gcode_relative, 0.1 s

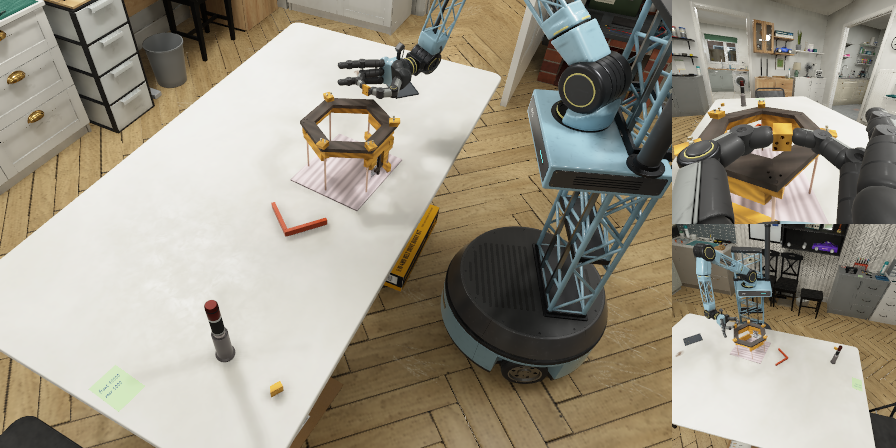R 674 -110 243, 65 76 1, 76 -65 0, 20, tips 0 -25 157, 30 110 168, 0 19 161, -30 111 168. Base. Camera 581 1306 1154, 9 -67 -73, -99 -13 0

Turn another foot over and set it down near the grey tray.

G91 G1 X0.0 Y0.6 Z-1.4 A0.0 B0.0 C0.0 S5.0
